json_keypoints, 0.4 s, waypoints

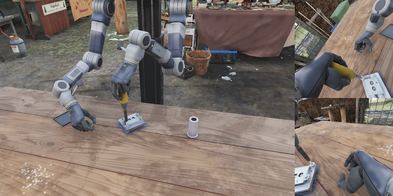R 581 -85 54, -23 63 -74, 94 35 0, 11, tips 17 28 107, 18 65 108, 7 43 74, -10 40 66, -21 39 60. L 534 49 212, -2 5 -100, -87 50 4, 27, tips 17 -25 124, 24 -68 125, 6 -67 125, -11 -43 56, -22 -42 51. Base. Camera 1216 359 662, -81 -24 -54, -26 96 -4
{"right": {"points": [609.0, -160.5, 143.3, 566.4, -90.4, 54.3, 595.5, -79.6, 54.3], "thumb": [17.4, 28.3, 106.5], "index": [17.6, 65.2, 107.8], "middle": [6.7, 43.5, 74.4], "ring": [-10.0, 40.2, 65.7], "little": [-21.0, 39.3, 59.6]}, "left": {"points": [537.1, 43.2, 332.0, 513.8, 60.4, 213.2, 554.7, 36.9, 211.1], "thumb": [16.6, -25.0, 124.4], "index": [24.0, -67.5, 124.9], "middle": [6.0, -66.9, 124.9], "ring": [-10.6, -42.6, 55.9], "little": [-21.7, -41.6, 50.6]}, "base": [0.0, 0.0, 0.000]}

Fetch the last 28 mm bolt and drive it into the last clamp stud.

{"right": {"points": [609.1, -160.3, 143.2, 566.6, -90.2, 54.2, 595.4, -79.4, 54.2], "thumb": [17.3, 28.1, 106.5], "index": [17.0, 64.9, 107.7], "middle": [6.6, 43.5, 74.6], "ring": [-10.0, 40.1, 65.3], "little": [-20.8, 39.4, 59.7]}, "left": {"points": [537.2, 43.7, 336.0, 520.2, 57.2, 216.9, 548.2, 41.1, 215.5], "thumb": [18.2, -54.4, 113.4], "index": [21.4, -51.4, 119.8], "middle": [5.5, -54.9, 120.8], "ring": [-10.7, -42.8, 55.6], "little": [-20.9, -40.7, 51.3]}}
